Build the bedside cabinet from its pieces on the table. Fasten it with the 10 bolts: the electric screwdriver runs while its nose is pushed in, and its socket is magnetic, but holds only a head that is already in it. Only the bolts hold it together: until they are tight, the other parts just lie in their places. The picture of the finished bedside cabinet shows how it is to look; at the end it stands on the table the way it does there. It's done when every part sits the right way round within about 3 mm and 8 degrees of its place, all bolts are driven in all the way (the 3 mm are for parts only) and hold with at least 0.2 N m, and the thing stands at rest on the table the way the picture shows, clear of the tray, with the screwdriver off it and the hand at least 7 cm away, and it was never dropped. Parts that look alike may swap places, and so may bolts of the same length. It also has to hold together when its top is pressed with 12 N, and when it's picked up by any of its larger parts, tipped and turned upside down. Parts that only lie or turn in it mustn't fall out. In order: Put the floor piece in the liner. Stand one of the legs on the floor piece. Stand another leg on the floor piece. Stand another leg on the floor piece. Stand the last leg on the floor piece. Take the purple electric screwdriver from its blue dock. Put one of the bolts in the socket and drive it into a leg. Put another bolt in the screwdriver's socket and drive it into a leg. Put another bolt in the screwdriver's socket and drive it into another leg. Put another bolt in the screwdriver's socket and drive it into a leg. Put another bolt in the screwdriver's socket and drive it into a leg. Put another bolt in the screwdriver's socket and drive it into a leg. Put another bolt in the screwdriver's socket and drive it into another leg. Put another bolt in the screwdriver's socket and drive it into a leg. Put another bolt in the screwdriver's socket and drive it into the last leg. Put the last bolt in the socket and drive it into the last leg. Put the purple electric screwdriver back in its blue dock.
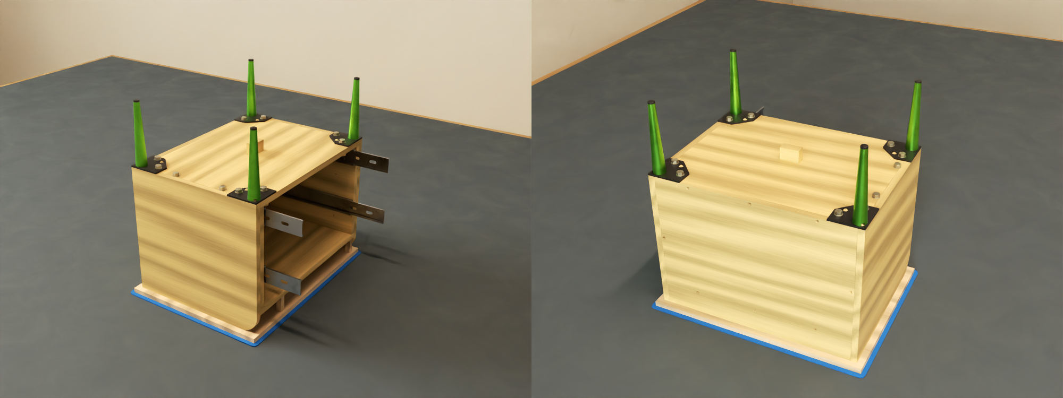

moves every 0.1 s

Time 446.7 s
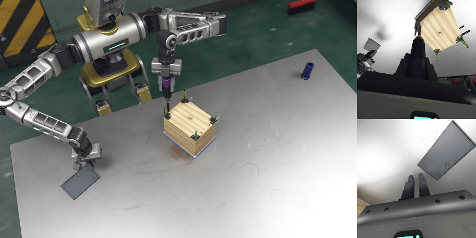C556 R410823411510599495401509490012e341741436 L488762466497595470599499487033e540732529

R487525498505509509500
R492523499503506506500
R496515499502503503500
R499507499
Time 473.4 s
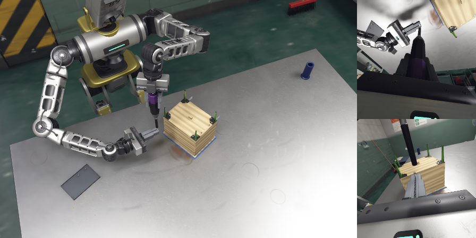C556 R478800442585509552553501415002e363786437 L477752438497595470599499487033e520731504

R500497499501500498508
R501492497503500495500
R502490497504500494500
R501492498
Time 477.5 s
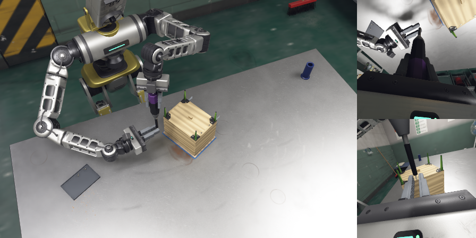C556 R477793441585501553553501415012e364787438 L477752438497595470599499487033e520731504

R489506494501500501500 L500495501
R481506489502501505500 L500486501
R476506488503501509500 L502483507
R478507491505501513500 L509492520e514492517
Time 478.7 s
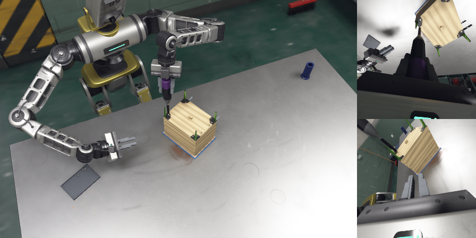C556 R452804432579540547526547416011e346770437 L488760461497595469599499487033e537735524

R479509494505506517500 L500507501
R479509494505507516500 L501504501e502500503
R478509494505507515500 L500502500
R478510494504507516500 L500500500
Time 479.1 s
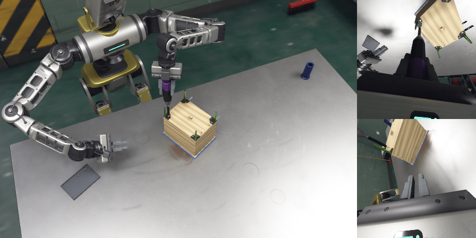C556 R442808429572555543504557418011e341764438 L488762461497595469599499487033e538736524

R478510494504508516500
R477509493504509515500
R477510493504509515500
R477509493503509515500
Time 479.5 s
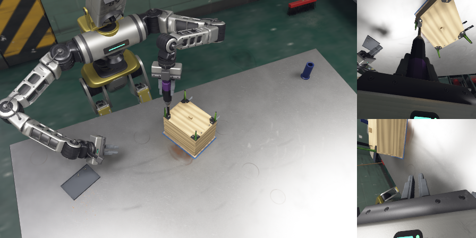C556 R432813426562569537479560423011e337760440 L488762461497595469599499487033e538736524

R477509494503510515500
R477509494503511515500
R477509493502511514500
R477509493501511514500
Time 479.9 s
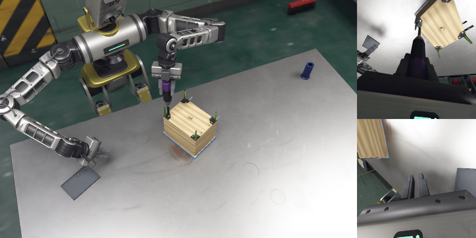C556 R422817423551580530453556431011e333757442 L488762461497595469599499487033e538736524

R477508493501511514500
R478508493501512514500
R478509494501513513500
R478509494500513513500
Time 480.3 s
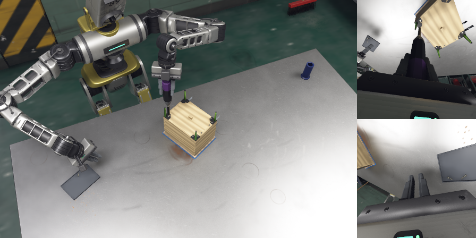C556 R412821420539589523431544443011e331756444 L488762461497595469599499487033e538736524

R478508494499513513500
R478507493499513512500
R478507493498513512500
R479507494498513512500
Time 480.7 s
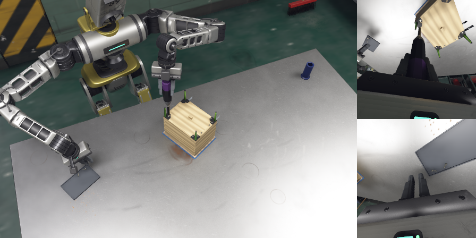C556 R403823417526595515415530456011e329755445 L488762461497595469599499487033e538736524

R479507494498514511500
R480506493497514511500
R480506494496514511500
R481507494496514511500
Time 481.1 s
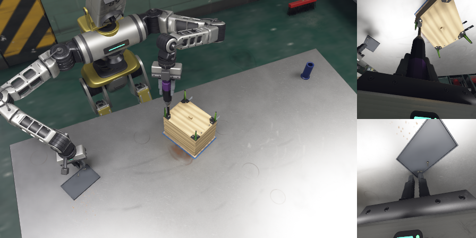C556 R393827414510599505403511478011e327754447 L488762461497595469599499487033e538736524

R482510495496513510500e501497499
R486515496496511508500
R491515497497508506500
R495511499
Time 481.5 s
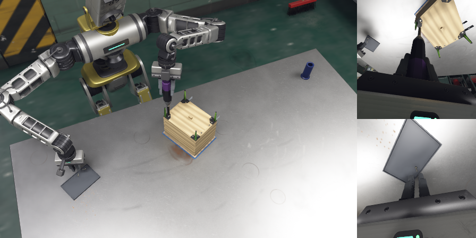C556 R387833413499600500400499492011e328754446 L488762461497595469599499487033e538736525

R499505500
hold
R500500500
hold
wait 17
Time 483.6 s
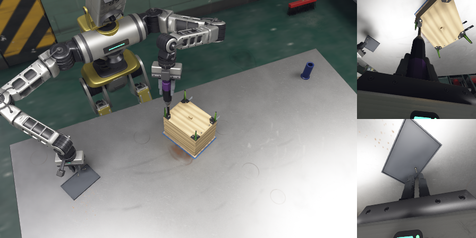C556 R387833413499600500400499492011e328755446 L488762461497595469599499487033e538736525

R500503499500501500500 L500500500
R500510497 L500504501
R500515497500501500500 L500506501
R500513498500501500500 L500504500
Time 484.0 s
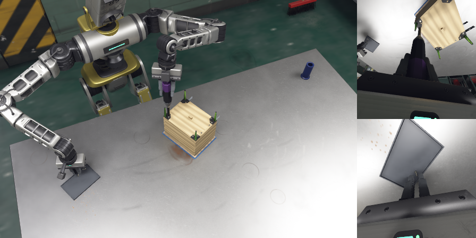C556 R387838412499600500400499494011e329756445 L488764461497595469599499487033e539737525

R500510499500501500500 L500502500
R500508500 L500501501
R500506500 L500502500
L500503500
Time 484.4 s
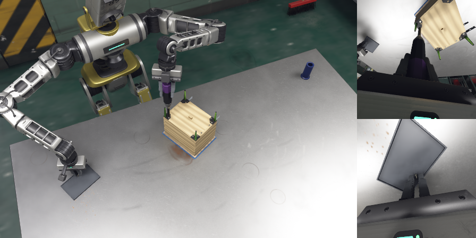C556 R387841411499600500400499494011e331757444 L488765461497595469599499487033e539738525

R500500500500500500496 L500503501
L500503501
R501500500 L500502500
R503500498
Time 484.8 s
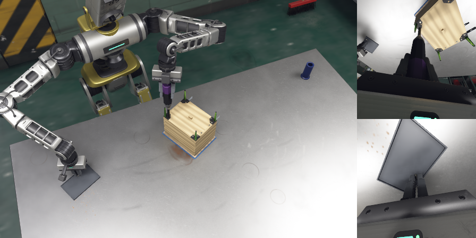C556 R388841411499600500400499495007e331757444 L488767461497595469599499487033e539739525

R504500496
R504500496 L500500501
R503500497
R502500498
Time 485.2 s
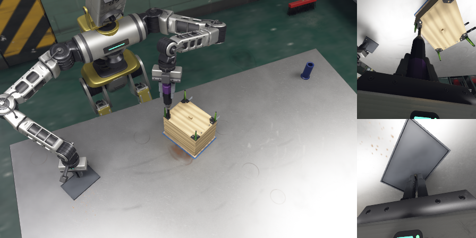C556 R389841410499600500400499495007e332757443 L488767461497595469599499487033e539739525

R501500499500500500504 L500500500
R500500500
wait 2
R500500501
R500501503
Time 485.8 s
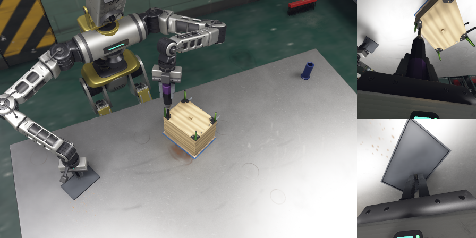C556 R389841410499600500400499494011e333758443 L488767461497595469599499487033e539739525

R499502504
R499503503
R500503502
hold
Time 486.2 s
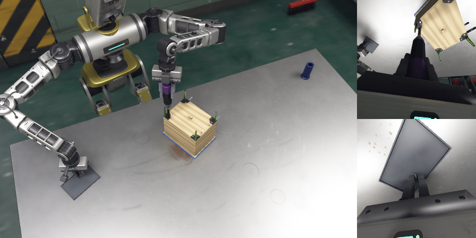C556 R389842411499600500400499495010e332758443 L488767461497595469599499487033e539739525

hold
hold
R500501500500500500490
hold
hold
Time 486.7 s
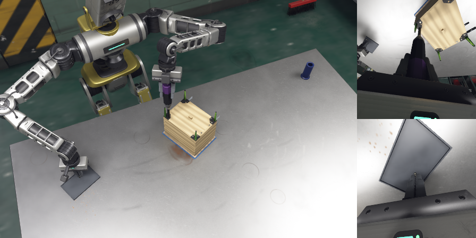C556 R389842411499600500400499495002e332758443 L488767461497595469599499487033e539739525

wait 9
L500501500
L500502500
L500503500
L500503500
L500503500
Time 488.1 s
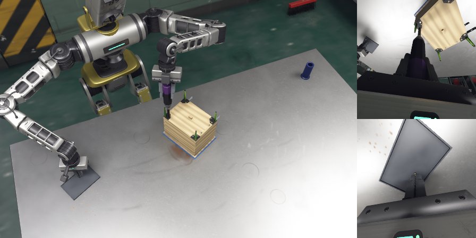C556 R389842411499600500400499495002e332758443 L488767461497595469599499487033e539739525

L500503500
hold
hold
hold
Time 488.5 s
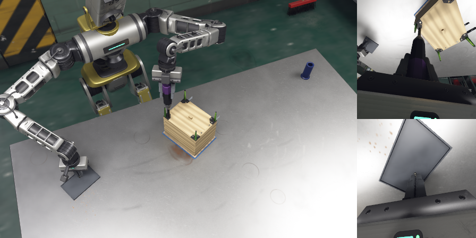C556 R389842411499600500400499495002e332758443 L488767461497595469599499487033e539739525

L500503500e500508497
R500494501 L500504500
R502483501500499499500
R508478501498496495500 L500504500
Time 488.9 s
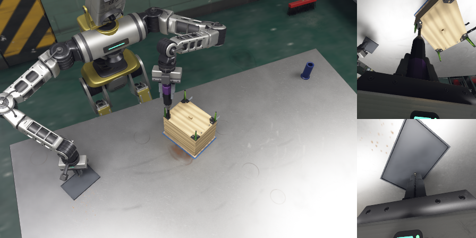C556 R389840411499600500400499494002e331756443 L488768461497595469599499487033e539741524

R514483503496491492500
R519488503495489490500
R521491503494488488500
R521493504494488488500 L500504500
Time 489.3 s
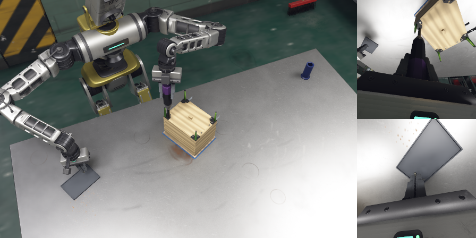C556 R397833413515599493403513478002e328755446 L488768461497595469599499487033e539741524

R520493504494488488500
R521493505494488488500
R522492506494488488500
R522491506494488489500
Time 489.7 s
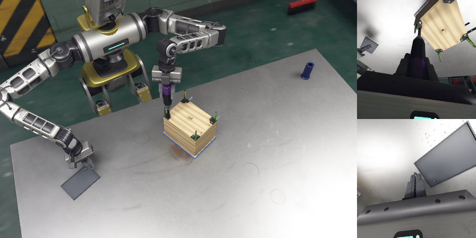C556 R406829415534593489413527459002e325754449 L488768461497595469599499487033e539741524

R523491506494488489500
R523491505494488488500
R523491506495488488500
R523490506494488488500
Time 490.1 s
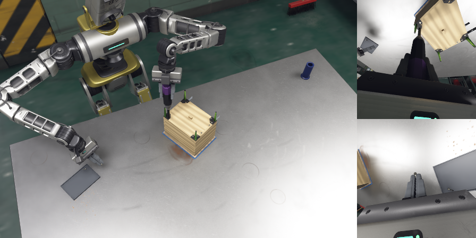C556 R417825417552585489428537441002e325755449 L488768461497595469599499487033e539741525

R523490507494488488500
R523490508494488489500 L500504500
R524490507494488489500
R525490508495488488500
